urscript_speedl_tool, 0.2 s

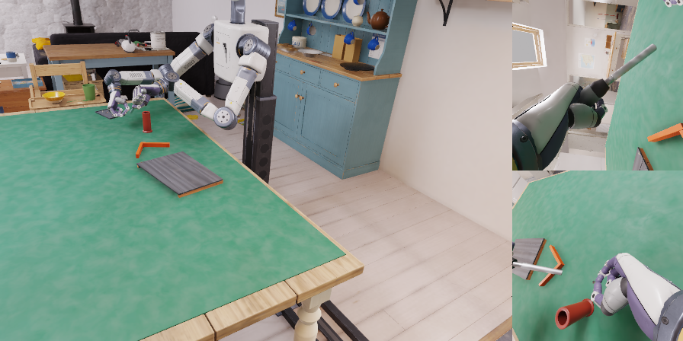R -605 645 1751, 80 52 -30, -57 49 -66, 0, tips 18 41 105, 19 53 107, 7 45 63, -10 43 56, -22 41 51. L -493 547 1571, -11 61 -79, 91 38 16, 0, tips 35 -64 103, 20 -38 68, 5 -37 68, -9 -33 63, -22 -32 59. Base. Camera 733, 3 46 89, 100 -6 0

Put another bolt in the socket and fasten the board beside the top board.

speedl(in_tool([0.070, 0.017, 0.062, 0.42, -0.13, -0.53]), a=5) # right
rq_move(255) # right
set_thumb([0.000, 0.000, 0.000]) # right
set_index([0.000, 0.000, 0.000]) # right
set_middle([0.000, 0.000, 0.000]) # right
set_ring([0.000, 0.000, 0.000]) # right
set_little([0.000, 0.000, 0.000]) # right
speedl(in_tool([0.000, 0.000, 0.000, 0.00, 0.00, 0.00]), a=5) # left
rq_move(255) # left
set_thumb([0.000, 0.000, 0.000]) # left
set_index([0.000, 0.000, 0.000]) # left
set_middle([0.000, 0.000, 0.000]) # left
set_ring([0.000, 0.000, 0.000]) # left
set_little([0.000, 0.000, 0.000]) # left
set_base([0.000, 0.000, 0.00])
